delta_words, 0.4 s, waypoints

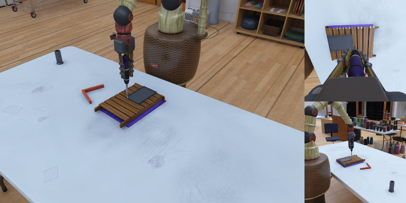R -128 627 1128, -1 100 -3, -65 -3 -76, 29. Base. Camera 828, 0 58 82, 100 0 0

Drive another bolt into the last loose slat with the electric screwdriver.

R right 111 up 2 away 21 tipright 1 close 29 B500500500
